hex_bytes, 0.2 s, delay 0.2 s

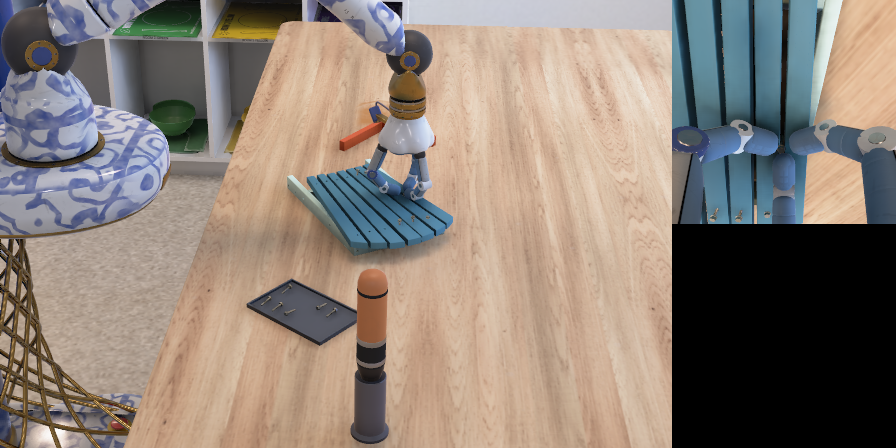R 115 869 1685, 0 100 0, 100 0 5, 12, tips 0 -14 132, 12 7 132, -12 7 133. Base. Camera 903, 0 48 88, 100 0 0

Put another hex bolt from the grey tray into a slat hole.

800800800800800800FA380083D8027D17E680182E7EC7FF800800800
